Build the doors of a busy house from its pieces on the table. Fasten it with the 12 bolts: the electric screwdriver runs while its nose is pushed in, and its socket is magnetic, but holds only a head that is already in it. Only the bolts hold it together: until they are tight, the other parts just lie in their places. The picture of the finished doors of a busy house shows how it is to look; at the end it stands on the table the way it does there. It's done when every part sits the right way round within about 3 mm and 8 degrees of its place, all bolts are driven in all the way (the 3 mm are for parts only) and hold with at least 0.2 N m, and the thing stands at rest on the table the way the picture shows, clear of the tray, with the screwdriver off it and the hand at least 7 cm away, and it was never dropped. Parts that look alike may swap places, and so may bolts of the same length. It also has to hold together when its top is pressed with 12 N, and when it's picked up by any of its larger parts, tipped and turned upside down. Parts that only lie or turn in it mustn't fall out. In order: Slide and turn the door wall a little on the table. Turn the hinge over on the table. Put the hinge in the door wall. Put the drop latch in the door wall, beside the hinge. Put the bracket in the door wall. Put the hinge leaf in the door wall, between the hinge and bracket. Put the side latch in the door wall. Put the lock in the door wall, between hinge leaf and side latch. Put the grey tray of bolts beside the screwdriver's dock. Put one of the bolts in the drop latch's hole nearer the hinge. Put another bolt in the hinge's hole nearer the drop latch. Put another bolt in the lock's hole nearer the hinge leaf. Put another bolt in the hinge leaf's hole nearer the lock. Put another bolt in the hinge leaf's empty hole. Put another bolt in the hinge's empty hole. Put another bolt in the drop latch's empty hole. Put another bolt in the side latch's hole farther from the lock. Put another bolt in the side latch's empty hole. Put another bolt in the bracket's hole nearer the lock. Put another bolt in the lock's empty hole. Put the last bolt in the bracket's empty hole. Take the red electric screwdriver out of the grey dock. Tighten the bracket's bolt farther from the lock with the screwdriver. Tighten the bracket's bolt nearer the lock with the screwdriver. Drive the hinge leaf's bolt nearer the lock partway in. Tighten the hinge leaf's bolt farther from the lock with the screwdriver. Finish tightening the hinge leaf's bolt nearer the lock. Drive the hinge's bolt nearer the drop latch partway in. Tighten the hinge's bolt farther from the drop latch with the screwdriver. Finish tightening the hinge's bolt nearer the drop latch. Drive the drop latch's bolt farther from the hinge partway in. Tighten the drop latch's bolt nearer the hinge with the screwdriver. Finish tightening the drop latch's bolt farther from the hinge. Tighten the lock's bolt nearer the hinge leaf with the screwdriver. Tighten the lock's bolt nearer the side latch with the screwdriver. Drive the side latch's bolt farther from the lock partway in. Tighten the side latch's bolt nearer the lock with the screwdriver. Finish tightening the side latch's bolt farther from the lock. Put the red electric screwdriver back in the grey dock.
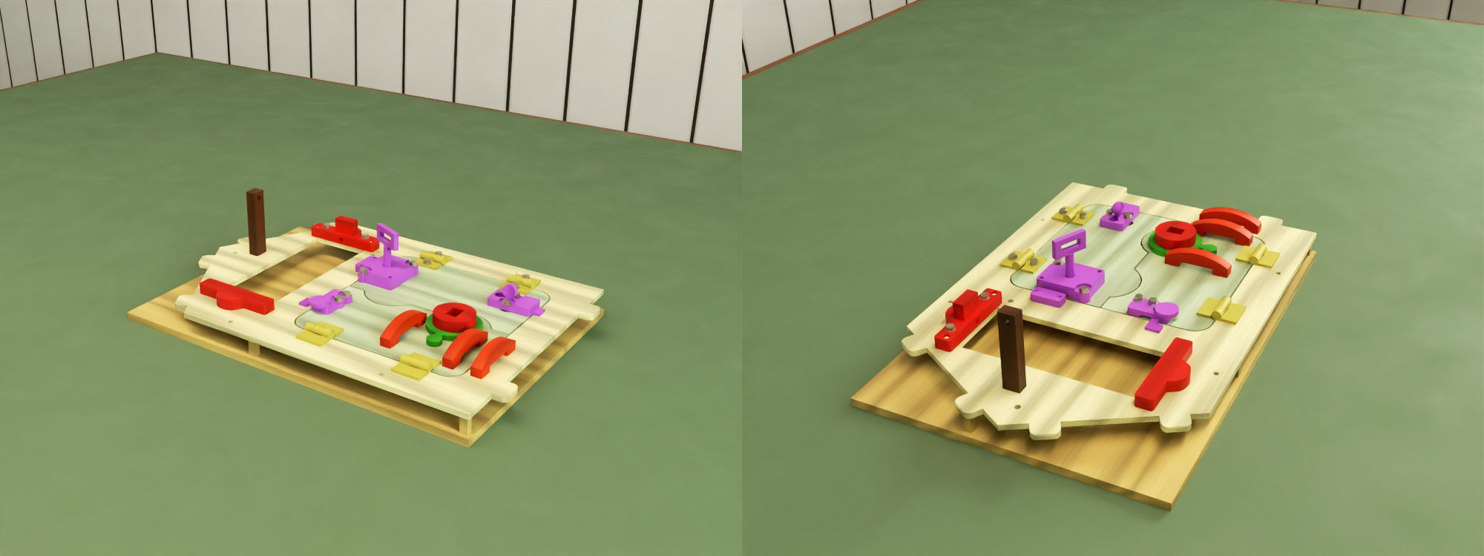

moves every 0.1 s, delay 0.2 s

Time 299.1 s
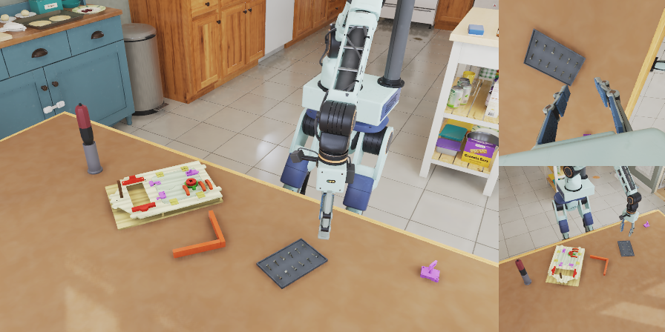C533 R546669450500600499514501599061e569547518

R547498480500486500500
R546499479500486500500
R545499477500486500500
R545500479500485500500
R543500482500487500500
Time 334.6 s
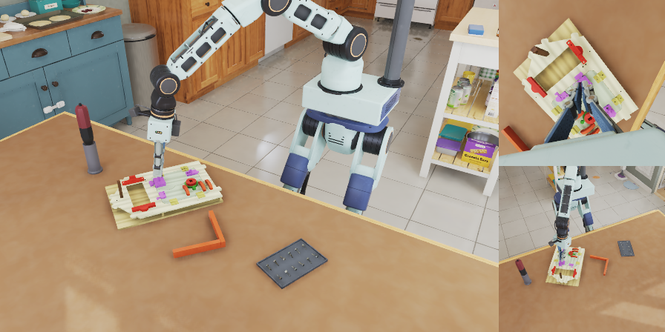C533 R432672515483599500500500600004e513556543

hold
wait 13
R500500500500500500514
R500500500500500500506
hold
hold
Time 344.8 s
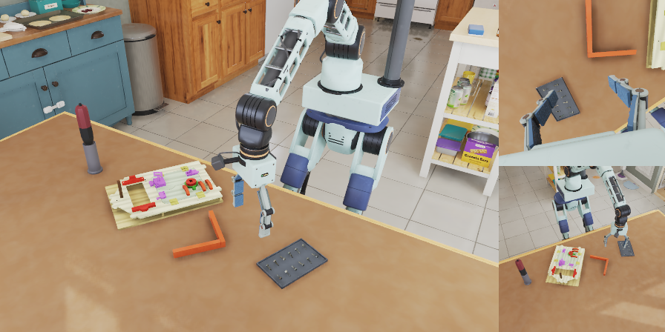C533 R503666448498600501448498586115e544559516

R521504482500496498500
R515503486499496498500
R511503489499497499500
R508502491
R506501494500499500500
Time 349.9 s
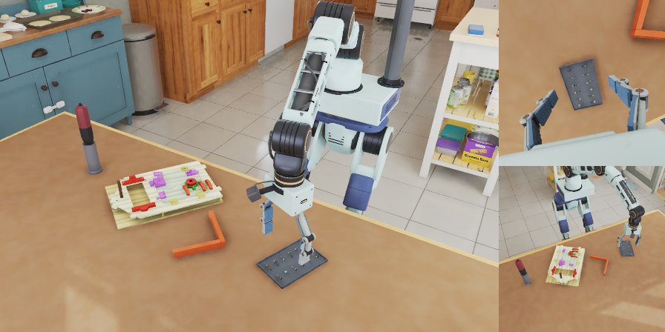C533 R520675437501600500440501580115e549567511

R508521504
R506518502
R503513501
R501510500
R500506500
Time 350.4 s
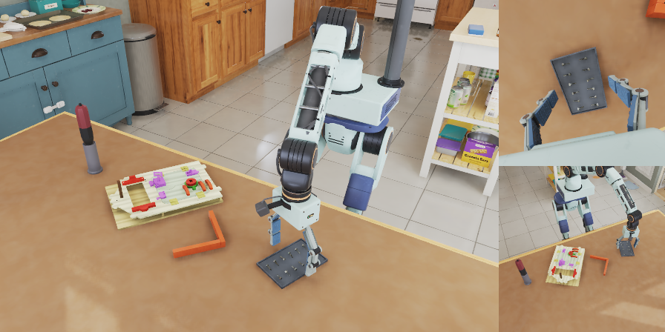C533 R524685439502600500440501580115e550570509

R500503500
hold
R500500500500500500460
R500499500500500500460
R500499500500500500460
hold
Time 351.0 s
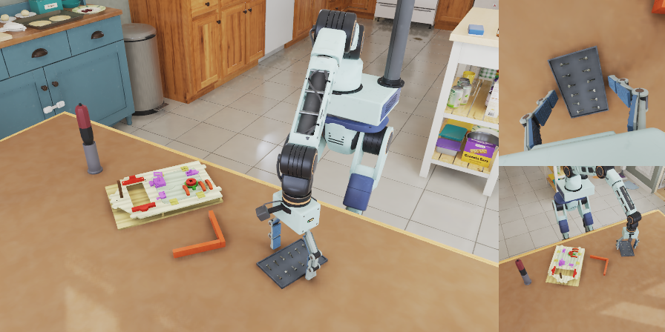C533 R524687439502600500440501580115e550571509

hold
hold
R499500500500500500460
R499500500500500500460
R499500500500500500490
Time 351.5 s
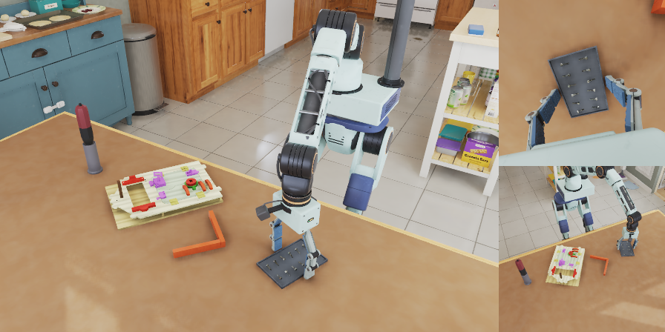C533 R524687439502600500440501580096e550571509

R500500500500500500490
R500500500500500500490
hold
hold
hold
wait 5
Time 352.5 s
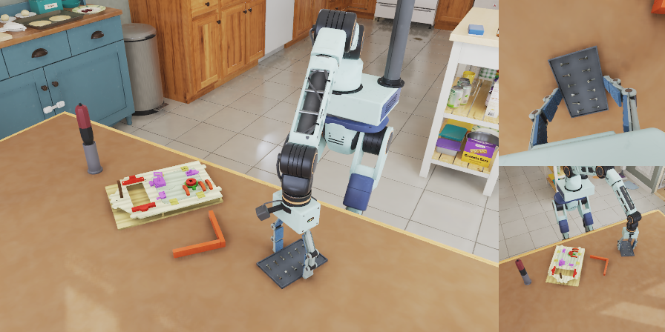C533 R524687439502600500440501580096e550571509

hold
hold
hold
hold
hold
hold
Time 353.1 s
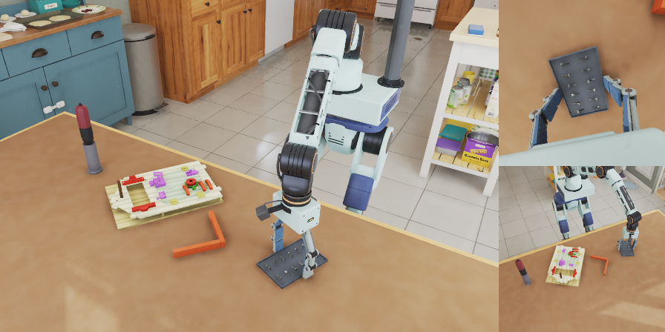C533 R524687439502600500440501580096e550571509

hold
hold
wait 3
R499498500
R499493500
R499486500
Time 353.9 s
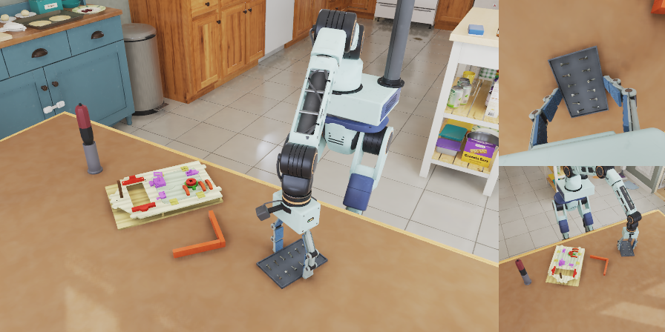C533 R524687439502600500440501580096e550571509

R500476499
R501469499
R500468499
R499470500
R500472500
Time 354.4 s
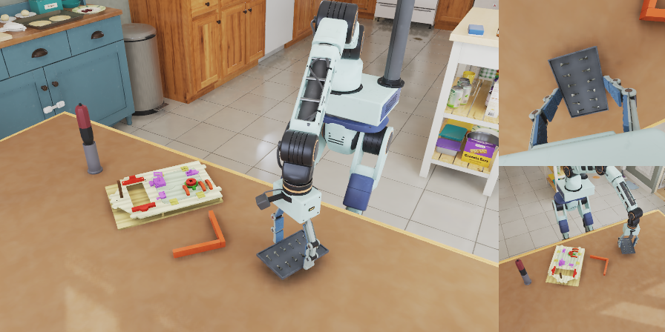C533 R524676439502600500440501580096e551564511

R500475500
R500480500
R500484500
R500486500
R500489500
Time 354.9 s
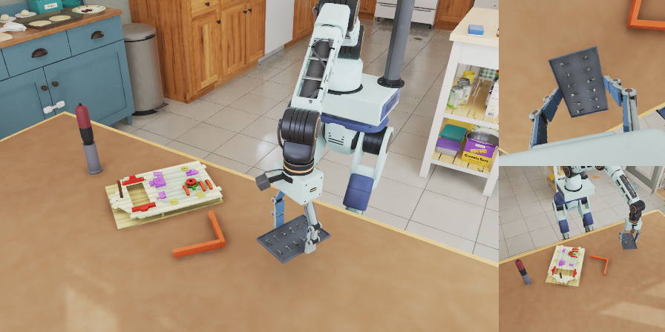C533 R524666438502600500440501580096e552560514

hold
hold
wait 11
B500499500
B500497500
B500493500
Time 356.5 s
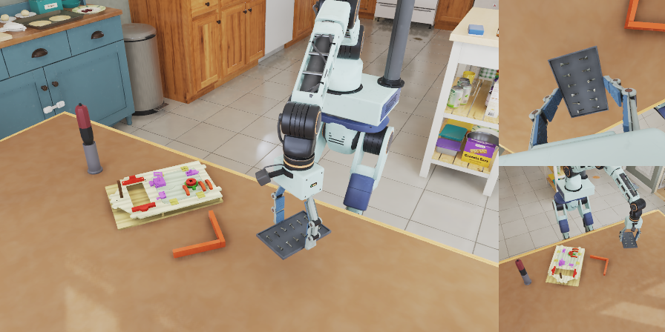C533 R524663438502600500440501580096e552558514

B500490500
B500487500
B500485500
B500482500
B501479500
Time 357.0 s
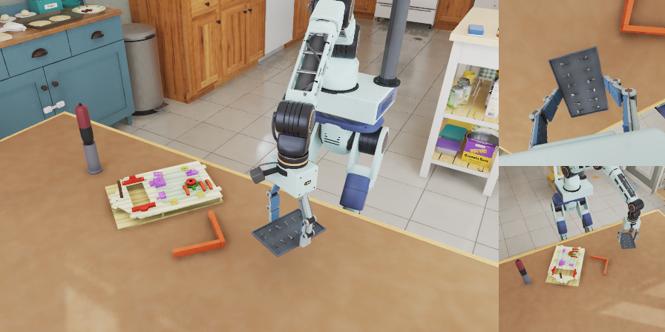C533 R520663441502600500440501580096e547558517

B501476500
B500474500
B500472500
B500471500
B500468500
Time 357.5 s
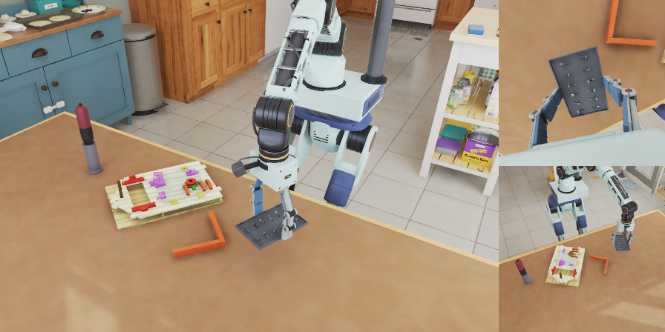C533 R510663447502600500440501580096e538558523

B500466500
B501465500
B501464500
B500462500
B500462499
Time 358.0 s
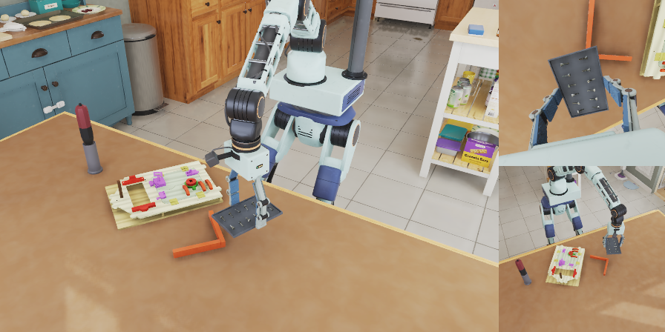C533 R494663458502600500440501580096e520558535

B501462499
B501462500
B500461500
B500461500
B500461500
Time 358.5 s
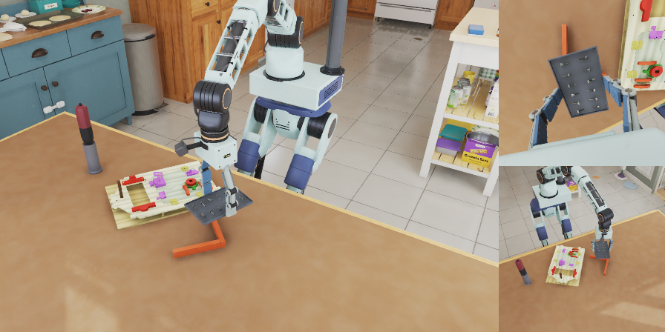C533 R477663468502600500440501580096e505558544

B501462500
B501463500
B500465500
B500466500
B500468500
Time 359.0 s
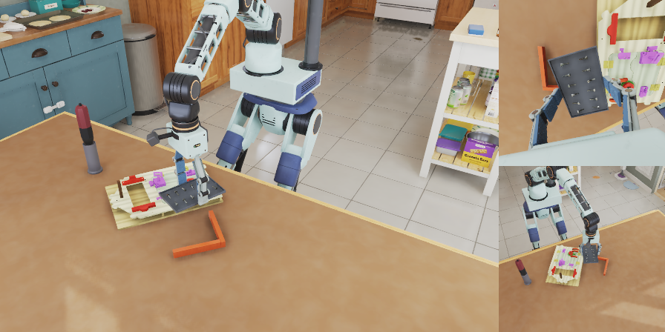C533 R459663479502600500440501580096e487558555

B501470500
B501471500
B500473500
B500476500
B500478500
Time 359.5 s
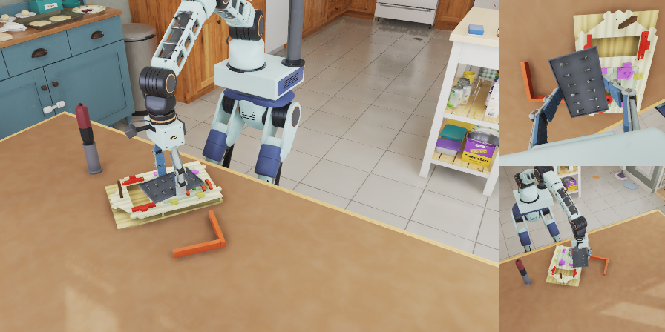C533 R443663490502600500440501580096e470558566

B500481500
B500484500
B500487500
B500489500
B500492500
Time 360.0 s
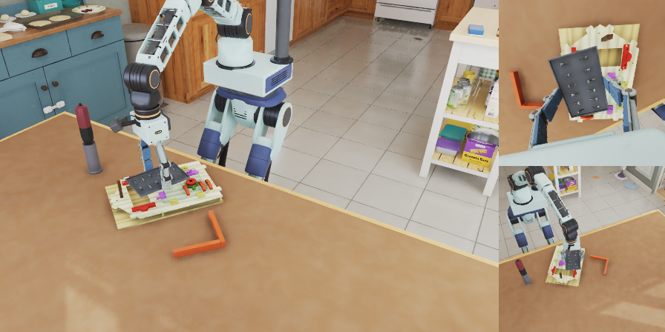C533 R435663495502600500440501580096e463558571

B500495500
hold
hold
hold
hold
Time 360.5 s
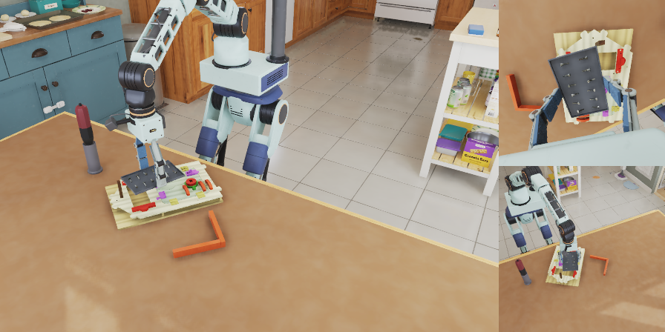C533 R432663497502600500440501580096e460558573

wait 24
R500495501
R500491502
R498486505500499500500
R494482511500498500500
R491480517500498500500
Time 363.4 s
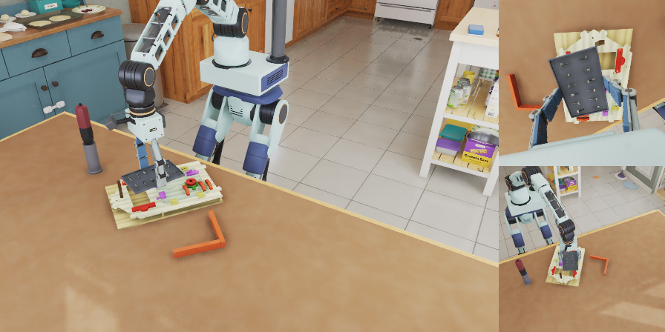C533 R432662498502600500440501580096e460556574

R488481523500497500500
R487485527500496500500
R487489529500495500500
R487490530501496500500
R487492530501496500500
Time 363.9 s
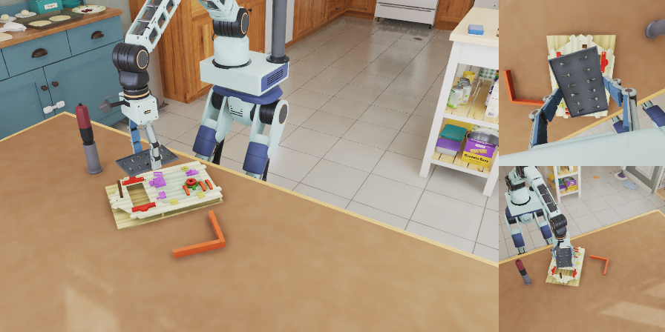C533 R426654509502600499435502576096e457545583

R487495530500496500500
R488496529500495500500
R488497530501495500500
R487499530501496500500
R487501529500496500500
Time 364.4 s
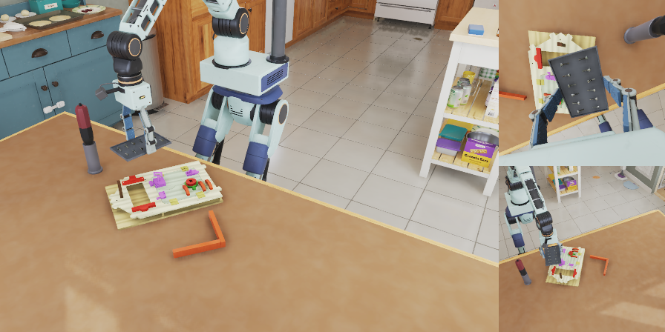C533 R419653524502600499429502571096e455538591

R486501529500496500500
R486502529501496500500
R486504529501496500500
R487506528500496500500
R487507527500496500500
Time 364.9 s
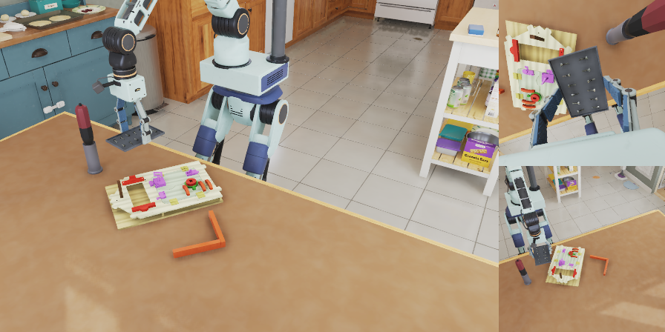C533 R412655539502600500424501564096e451533599

R487509527501496500500
R487512526501496500500
R488515524500496500500
R490518522500497500500
R491520519500497500500
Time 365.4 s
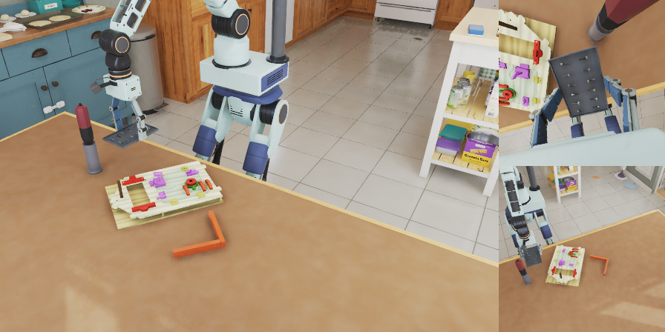C533 R404662556502600500418502557096e445533605

R493522514
R496520509500499501500
R498516505
R499512503500499500500
R499508501
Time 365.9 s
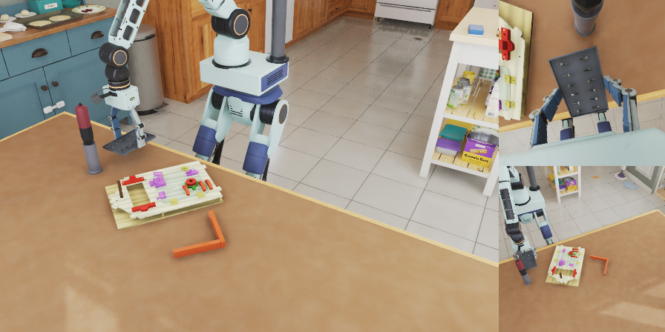C533 R400674563502600500416502554096e439537604

R501505500
R501501500
hold
hold
hold
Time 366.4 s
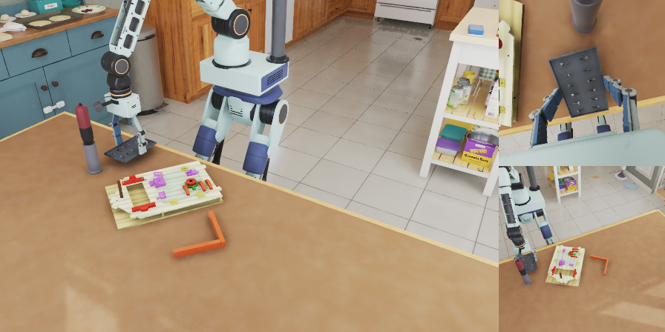C533 R400680564502600500416502553096e437540602

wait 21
R501500500
R502504500
R503507500
R503508500
R501507500
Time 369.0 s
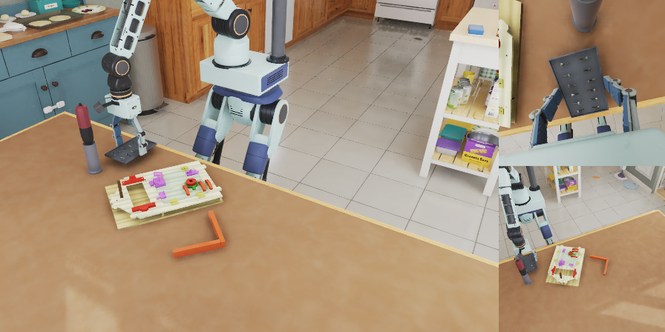C533 R400681564502600500416502554096e436541601

R500505499
R500502500
R501500500
R501499500
R500499500
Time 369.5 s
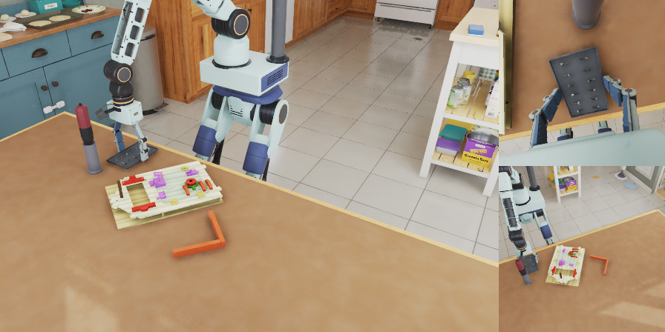C533 R400686563502600500416502554096e435544599

R500499500
R500499500
hold
hold
R500499500500500500500
